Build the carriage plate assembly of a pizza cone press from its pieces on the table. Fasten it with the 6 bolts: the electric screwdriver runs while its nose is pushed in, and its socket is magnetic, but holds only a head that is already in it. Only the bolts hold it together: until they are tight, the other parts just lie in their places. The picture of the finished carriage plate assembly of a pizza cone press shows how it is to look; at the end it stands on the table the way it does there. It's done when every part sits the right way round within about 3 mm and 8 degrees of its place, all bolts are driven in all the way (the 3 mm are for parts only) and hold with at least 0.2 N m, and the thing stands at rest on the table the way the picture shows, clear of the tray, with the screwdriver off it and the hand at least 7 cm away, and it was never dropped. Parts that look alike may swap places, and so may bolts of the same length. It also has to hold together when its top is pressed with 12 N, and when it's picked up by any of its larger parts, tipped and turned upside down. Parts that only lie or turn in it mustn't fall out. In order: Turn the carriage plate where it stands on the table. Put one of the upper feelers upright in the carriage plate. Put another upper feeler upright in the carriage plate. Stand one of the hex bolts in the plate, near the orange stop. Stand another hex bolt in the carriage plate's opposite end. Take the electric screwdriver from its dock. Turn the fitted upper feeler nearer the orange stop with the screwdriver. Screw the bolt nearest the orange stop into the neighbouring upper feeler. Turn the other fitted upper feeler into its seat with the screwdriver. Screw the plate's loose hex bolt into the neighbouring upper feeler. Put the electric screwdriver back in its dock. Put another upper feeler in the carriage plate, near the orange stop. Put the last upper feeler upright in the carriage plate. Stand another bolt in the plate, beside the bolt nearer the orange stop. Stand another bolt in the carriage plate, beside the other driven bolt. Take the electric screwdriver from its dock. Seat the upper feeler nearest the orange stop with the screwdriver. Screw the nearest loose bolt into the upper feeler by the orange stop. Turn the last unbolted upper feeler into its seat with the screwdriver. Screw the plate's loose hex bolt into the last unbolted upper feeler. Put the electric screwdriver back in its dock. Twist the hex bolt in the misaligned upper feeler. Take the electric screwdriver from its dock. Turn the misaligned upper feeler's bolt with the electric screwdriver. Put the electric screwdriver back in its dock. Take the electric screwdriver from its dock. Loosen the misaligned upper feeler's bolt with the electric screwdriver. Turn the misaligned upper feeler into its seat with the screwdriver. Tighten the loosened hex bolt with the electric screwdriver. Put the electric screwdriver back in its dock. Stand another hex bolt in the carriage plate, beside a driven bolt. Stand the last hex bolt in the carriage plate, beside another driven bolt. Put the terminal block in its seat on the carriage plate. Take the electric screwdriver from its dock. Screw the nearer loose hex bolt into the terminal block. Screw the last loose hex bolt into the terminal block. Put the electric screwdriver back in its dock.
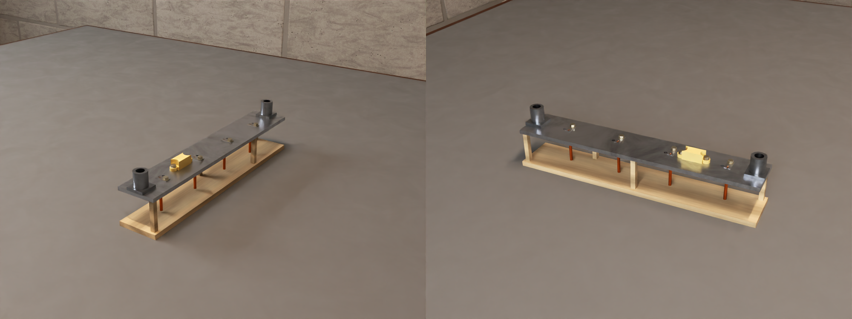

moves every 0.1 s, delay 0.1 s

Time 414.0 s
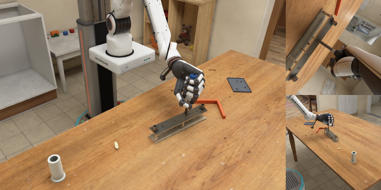C534 R542639444469518407594519472000t549591645i529559591m508555593r486551586l468548581e492535565

R499501500500500501500
Rl500509490
hold
hold
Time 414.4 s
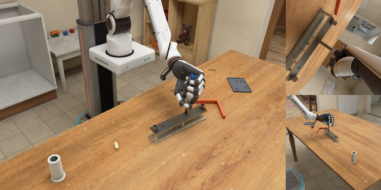C534 R542639444468519407594519472000t549591645i529559591m508555593r486551586l468549581e492535565

Rm500509492
Ri501507492
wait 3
R499500501500499500500
hold
R499500500500500500500
hold
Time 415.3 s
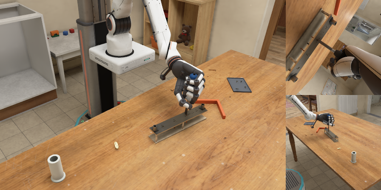C534 R542639444469520407594519473000t549591645i529559591m508555593r486551586l468549581e491535565

hold
hold
hold
Rr498509492
hold
hold
Rr499509492l500509489
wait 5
Rm499509493
hold
hold
R499499500500500500500
hold
